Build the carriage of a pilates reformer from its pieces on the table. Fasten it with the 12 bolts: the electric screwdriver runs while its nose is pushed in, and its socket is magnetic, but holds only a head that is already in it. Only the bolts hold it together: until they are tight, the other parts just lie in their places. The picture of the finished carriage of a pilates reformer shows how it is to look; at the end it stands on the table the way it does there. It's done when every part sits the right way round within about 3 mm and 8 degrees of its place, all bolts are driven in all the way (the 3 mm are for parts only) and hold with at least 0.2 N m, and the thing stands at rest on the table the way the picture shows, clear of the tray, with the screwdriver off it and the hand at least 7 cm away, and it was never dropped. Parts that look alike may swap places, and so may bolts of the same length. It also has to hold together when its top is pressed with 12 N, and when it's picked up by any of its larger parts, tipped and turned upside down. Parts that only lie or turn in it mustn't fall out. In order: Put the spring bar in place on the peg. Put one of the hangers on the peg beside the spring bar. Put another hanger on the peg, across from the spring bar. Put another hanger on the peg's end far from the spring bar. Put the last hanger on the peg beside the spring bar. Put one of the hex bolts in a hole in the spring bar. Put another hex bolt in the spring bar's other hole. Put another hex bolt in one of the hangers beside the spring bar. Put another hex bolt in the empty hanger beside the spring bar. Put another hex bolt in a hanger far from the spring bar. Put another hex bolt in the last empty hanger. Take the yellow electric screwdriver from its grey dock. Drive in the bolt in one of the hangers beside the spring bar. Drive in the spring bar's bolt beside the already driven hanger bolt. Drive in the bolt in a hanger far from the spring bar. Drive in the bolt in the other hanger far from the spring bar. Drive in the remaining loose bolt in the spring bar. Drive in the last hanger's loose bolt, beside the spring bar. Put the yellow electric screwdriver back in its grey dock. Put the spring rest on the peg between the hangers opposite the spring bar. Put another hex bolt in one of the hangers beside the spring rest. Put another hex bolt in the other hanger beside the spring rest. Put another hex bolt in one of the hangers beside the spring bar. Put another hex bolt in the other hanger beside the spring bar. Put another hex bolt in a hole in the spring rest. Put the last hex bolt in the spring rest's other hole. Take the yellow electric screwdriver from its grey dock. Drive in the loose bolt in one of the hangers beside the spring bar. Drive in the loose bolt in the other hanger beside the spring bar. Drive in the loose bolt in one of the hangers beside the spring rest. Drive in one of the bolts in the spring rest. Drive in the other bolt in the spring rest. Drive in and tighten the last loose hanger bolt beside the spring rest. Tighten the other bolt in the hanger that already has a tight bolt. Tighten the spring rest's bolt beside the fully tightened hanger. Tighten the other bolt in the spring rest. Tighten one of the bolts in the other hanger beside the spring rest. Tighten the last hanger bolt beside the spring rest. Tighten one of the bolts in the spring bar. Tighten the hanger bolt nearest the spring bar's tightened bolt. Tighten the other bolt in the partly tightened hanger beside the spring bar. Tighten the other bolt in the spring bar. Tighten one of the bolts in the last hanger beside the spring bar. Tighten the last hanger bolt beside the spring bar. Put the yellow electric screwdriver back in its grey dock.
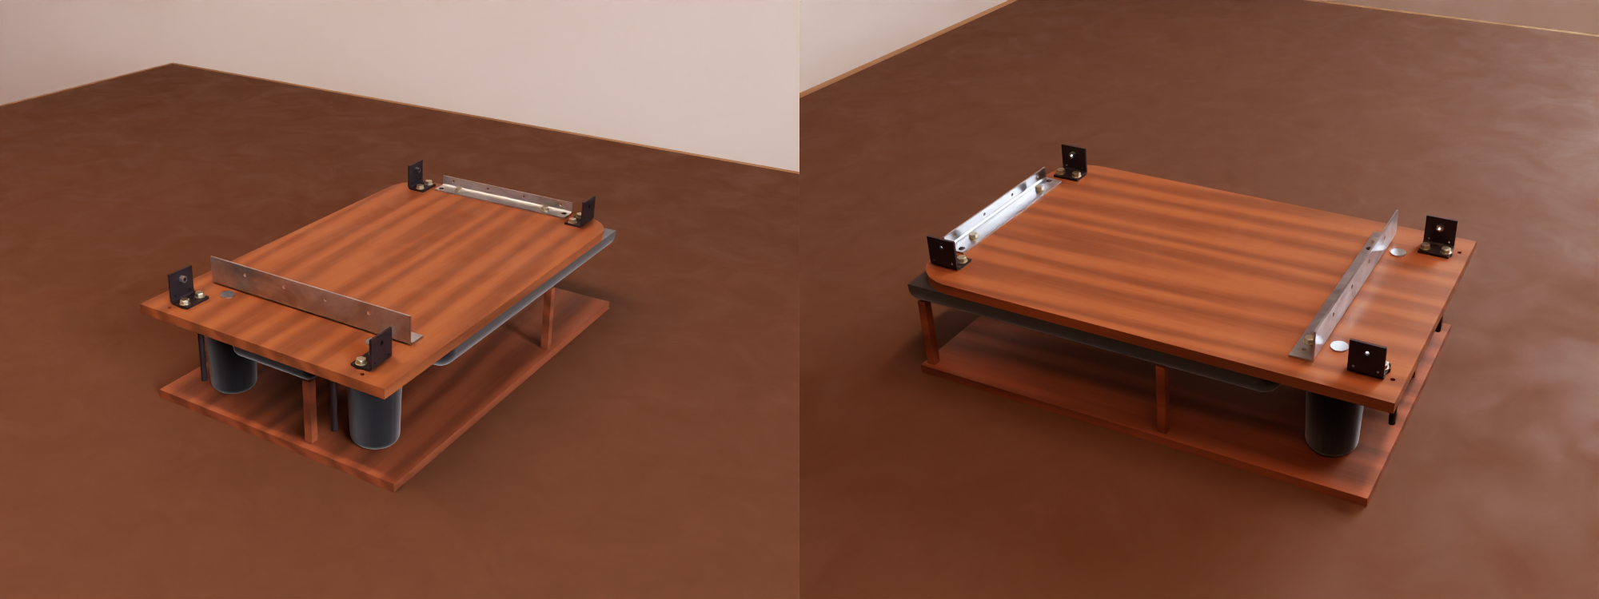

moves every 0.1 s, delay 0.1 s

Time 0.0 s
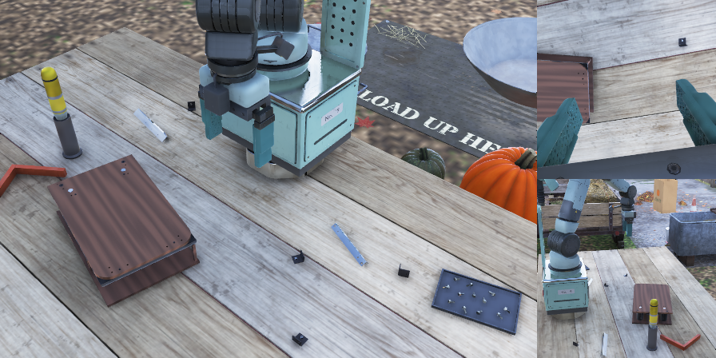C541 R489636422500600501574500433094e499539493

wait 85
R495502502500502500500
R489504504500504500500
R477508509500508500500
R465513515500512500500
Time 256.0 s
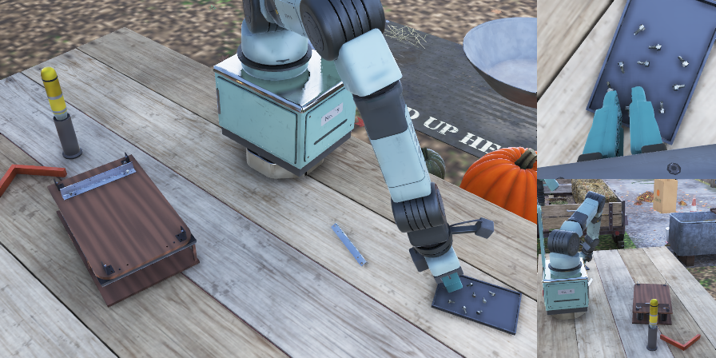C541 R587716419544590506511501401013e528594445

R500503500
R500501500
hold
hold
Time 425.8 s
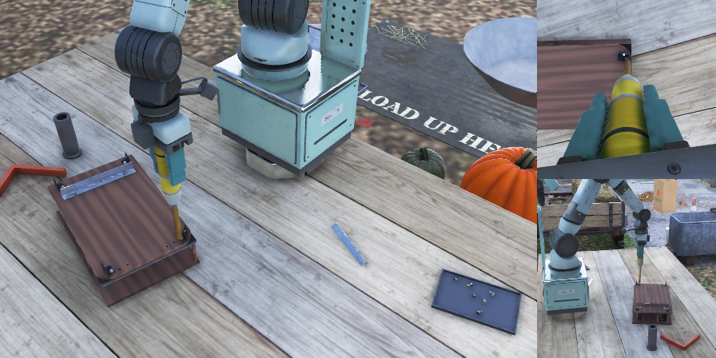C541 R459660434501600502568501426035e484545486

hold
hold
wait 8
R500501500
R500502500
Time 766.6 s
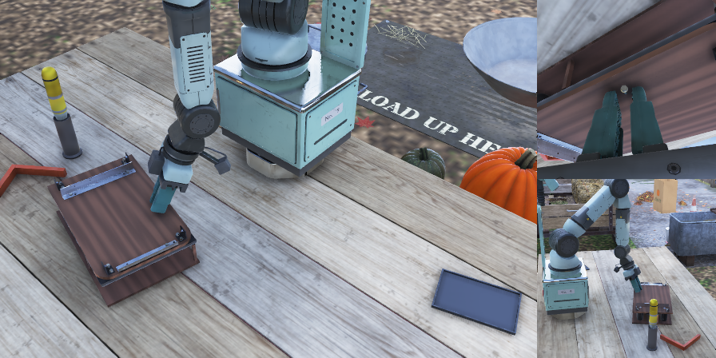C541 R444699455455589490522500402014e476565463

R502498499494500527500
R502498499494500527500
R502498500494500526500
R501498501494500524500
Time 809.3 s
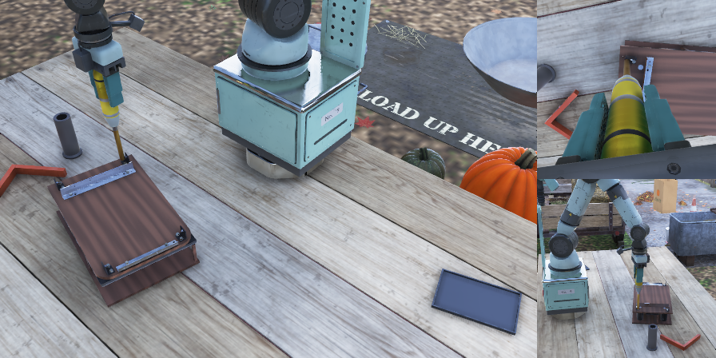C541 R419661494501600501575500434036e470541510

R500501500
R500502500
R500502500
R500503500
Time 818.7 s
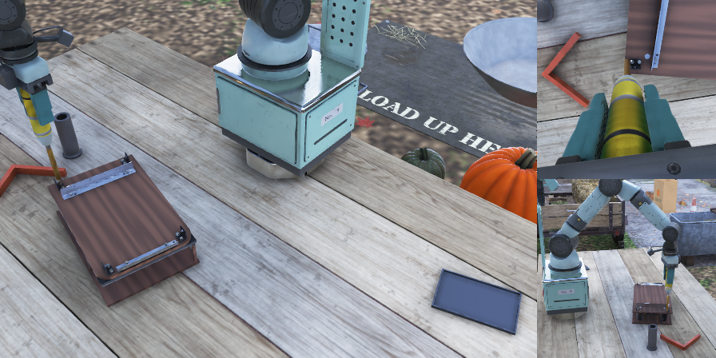C541 R389660477500600500575500434036e452554501

R502500495
hold
hold
hold
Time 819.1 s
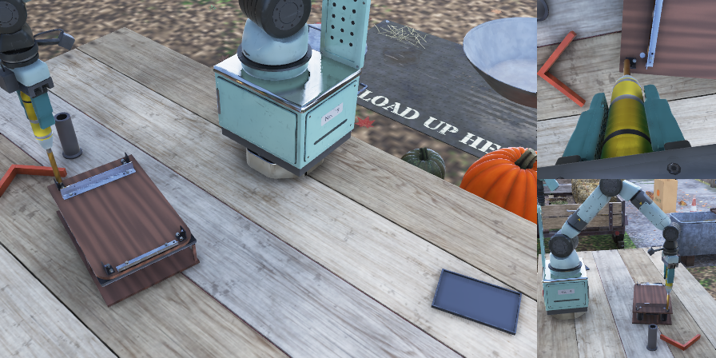C541 R390660475500600500575500434036e452554501

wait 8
R499499499501500499500
hold
hold
hold
hold
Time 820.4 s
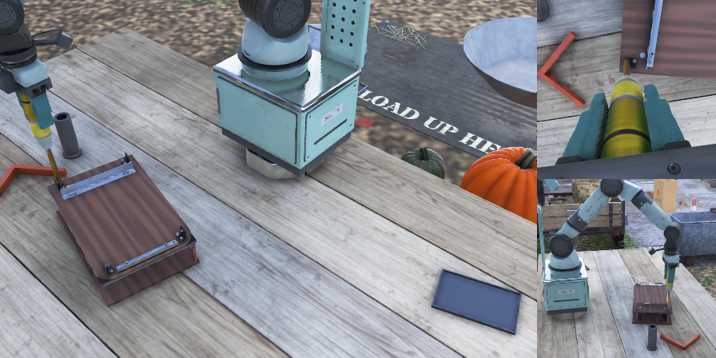C541 R390660475501600501575500434036e451554500

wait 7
R500501500
R500502500
hold
hold
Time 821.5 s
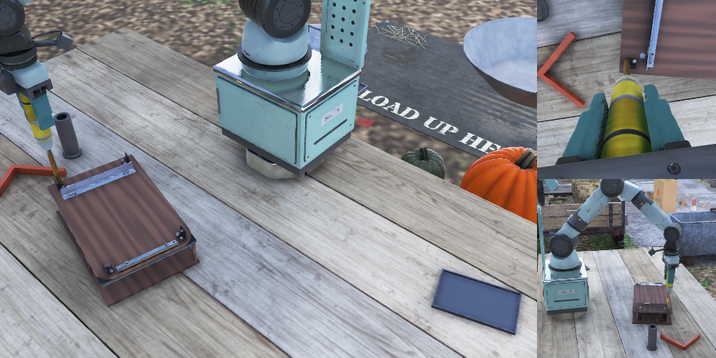C541 R390661475501600501575500434036e451555500

hold
R501500500
R502502500499500501500
R502504501
R501505500
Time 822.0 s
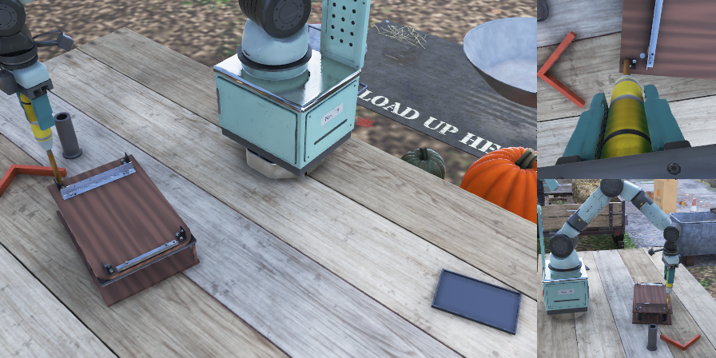C541 R390661475500600501575500434036e451554500

R500504500
R500504500
R500504500
hold
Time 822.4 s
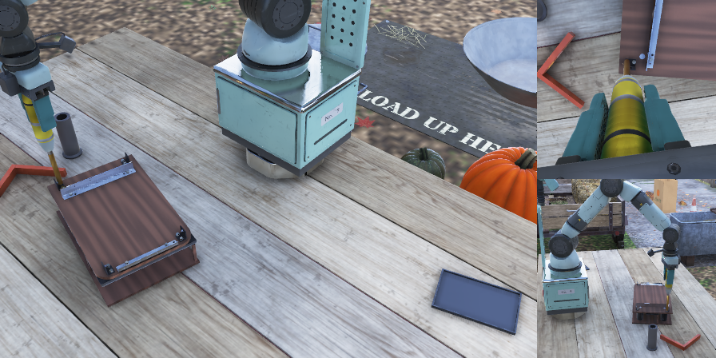C541 R390662475500600500575500434036e451554500

hold
hold
hold
R500504500
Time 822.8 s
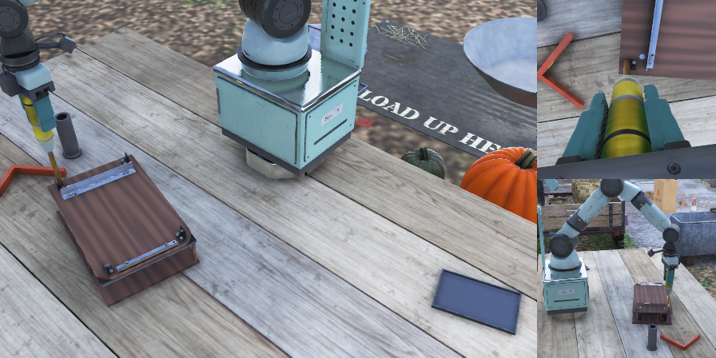C541 R390662475500600500575500434036e451554500

hold
hold
R500503499
hold
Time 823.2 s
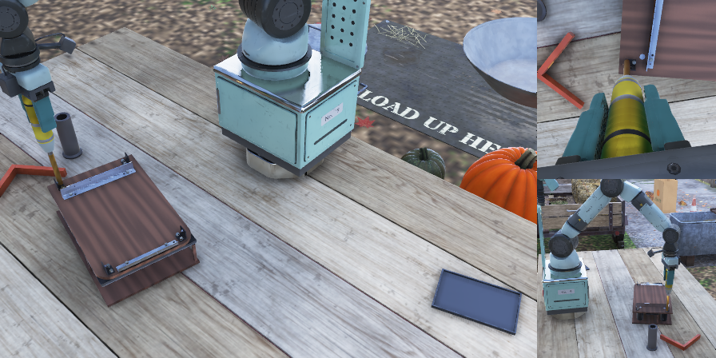C541 R390663475501600500575500434036e451555500

R500503500
hold
hold
R500501500
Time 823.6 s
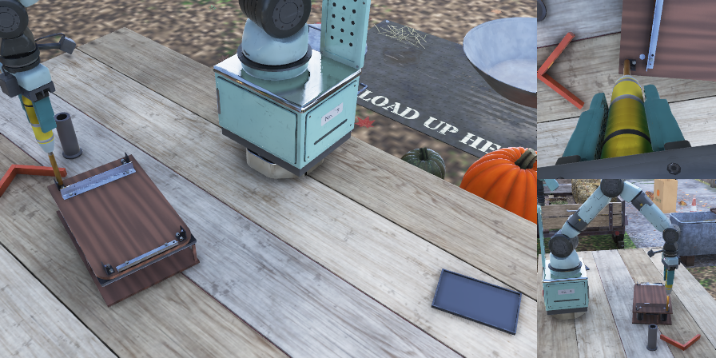C541 R390663475501600500575500434036e451555500

R500500500
R500499500
hold
R500500500
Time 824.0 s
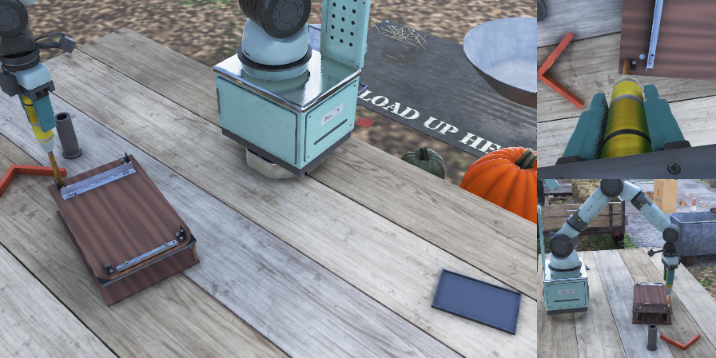C541 R390662475501600500575500434036e451554500

hold
hold
hold
Re498500504
hold
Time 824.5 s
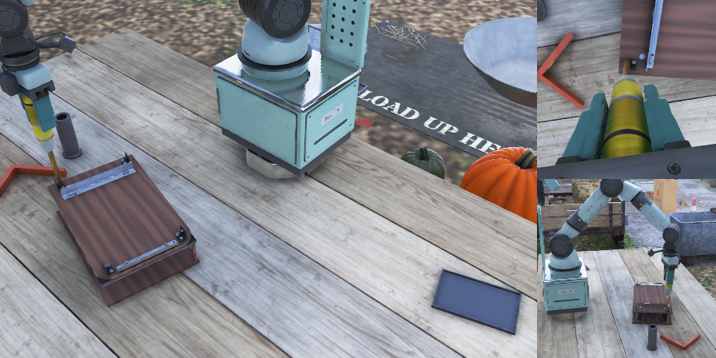C541 R390662475500600500575500434036e451554500

R500500500
hold
hold
R500497500
R500495500
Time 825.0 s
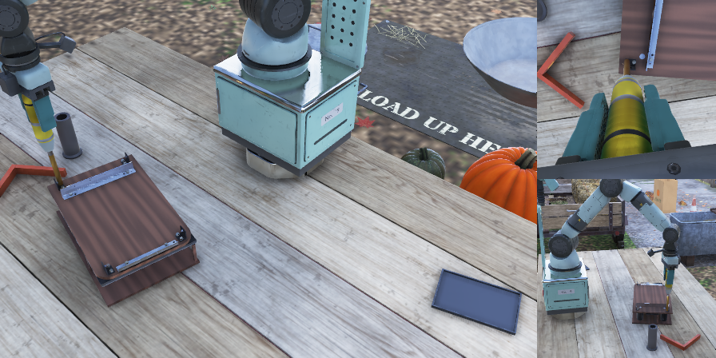C541 R390662475500600500575500434036e451554501

R500491500
R500488499
R501485497
R505484493
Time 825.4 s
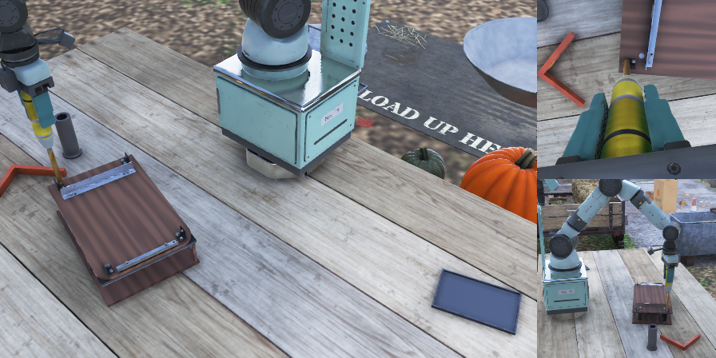C541 R391659475500600500575500434036e452553502

R512486483
R519490472
R524495464
R526496461
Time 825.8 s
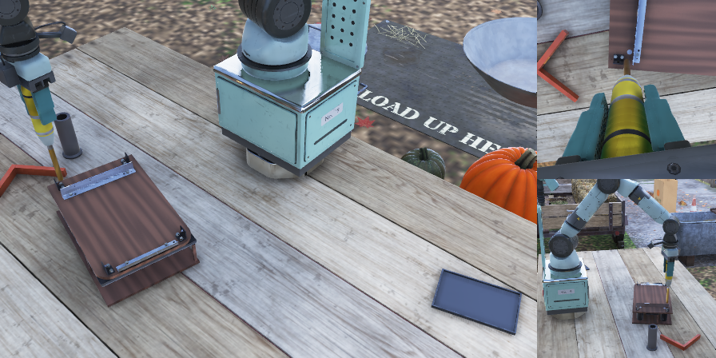C541 R395654469500600500575500434036e456551500

R526496460
R527496460
R527499460
R526502462
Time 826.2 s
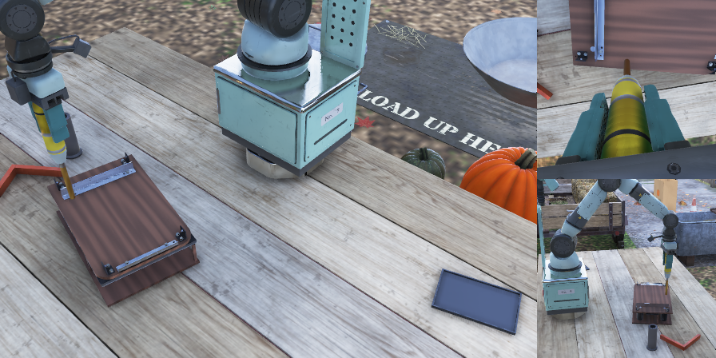C541 R406653453500600501575500434036e461550494

R525504461
R526505461
R526506462
R526506461
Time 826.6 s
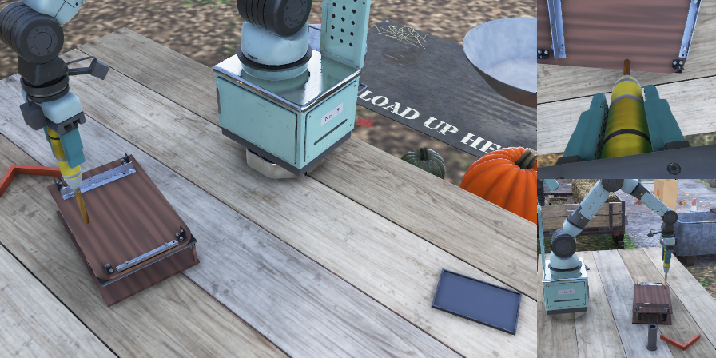C541 R416655437500600501575500433036e465552486

R522508466
R519508471
R511508483
R505505492
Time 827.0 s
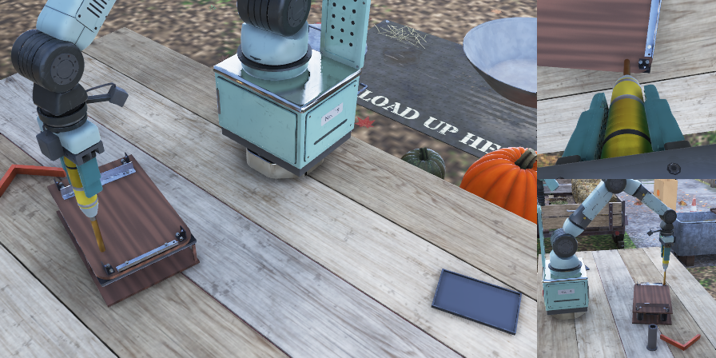C541 R426658423500600501575500434036e468556478

R500503499
hold
hold
hold
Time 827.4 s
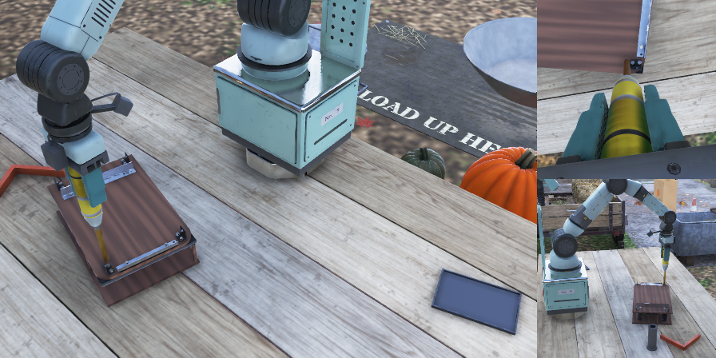C541 R427660421500600501575500434036e468557477

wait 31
R501499498
R502499496
R502499494499500500500
R502499494
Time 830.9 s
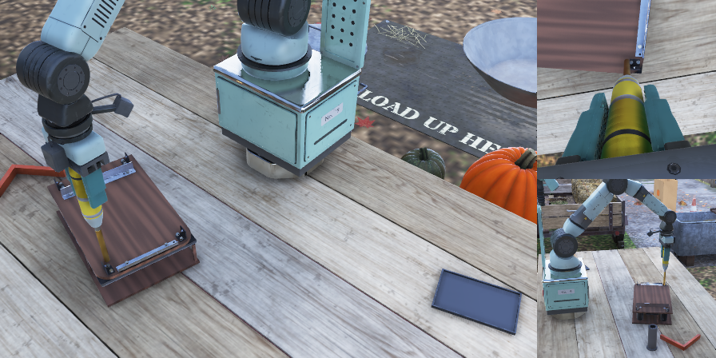C541 R427660420500600501575500434036e468557476

R502499495
hold
hold
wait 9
R501500500500500501500
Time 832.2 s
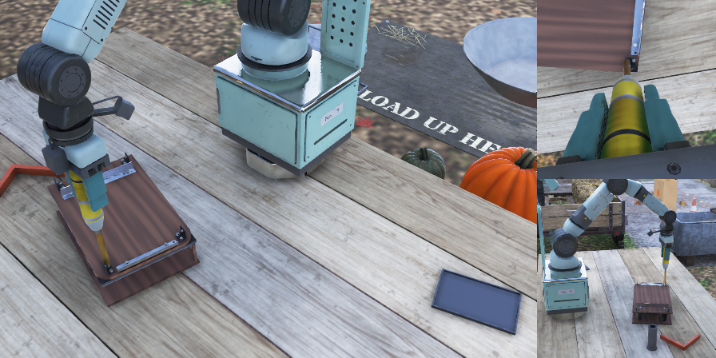C541 R428660419500600500575500434036e468558476

hold
hold
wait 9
R500501500
R500502500
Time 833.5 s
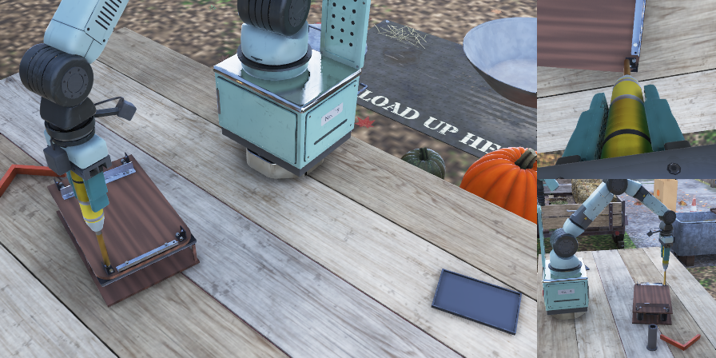C541 R428661419499600500575500434036e468558476

hold
R500500500
R499501499
R499503499501500499500
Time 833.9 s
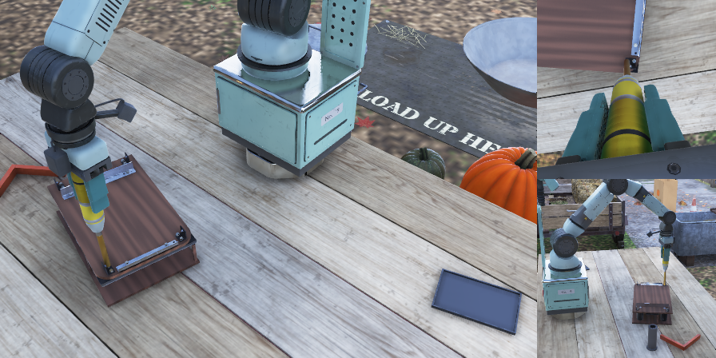C541 R428661419499600500575500434036e468558475

R499503499
R500505500
hold
R500504500
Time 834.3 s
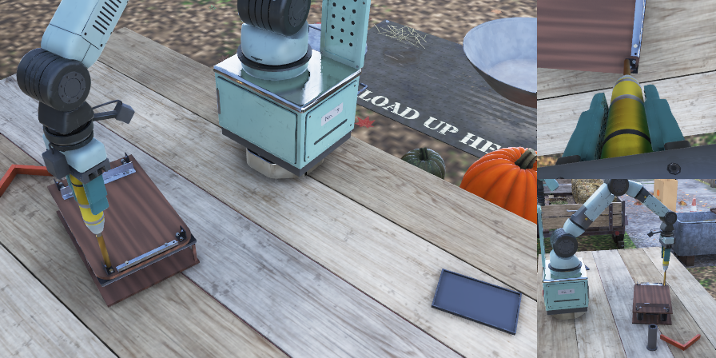C541 R428662418501600501575500434036e468559475

R500504500
hold
hold
R500504501
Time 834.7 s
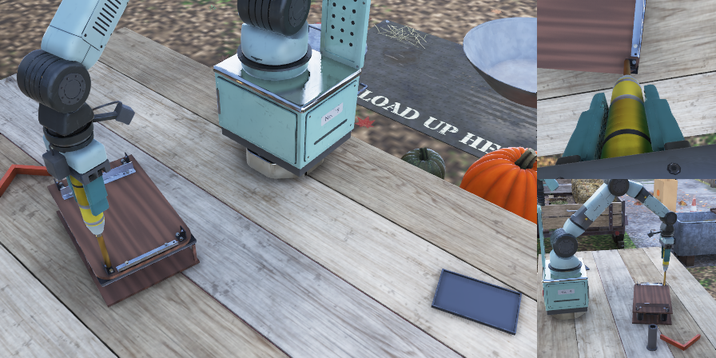C541 R428662418501600501575500434036e467559474

hold
hold
R500503500
hold
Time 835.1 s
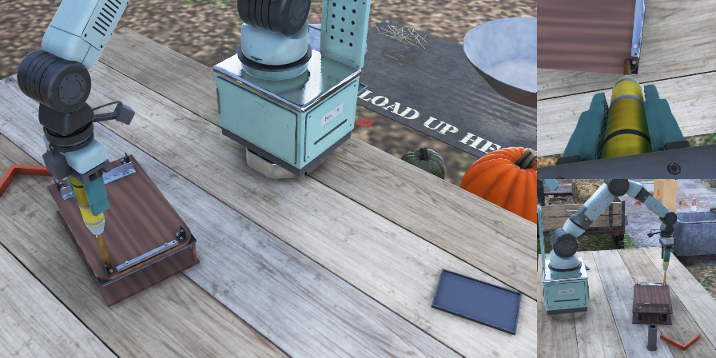C541 R428662418501600501575500434036e467559474

R500504500
hold
hold
hold
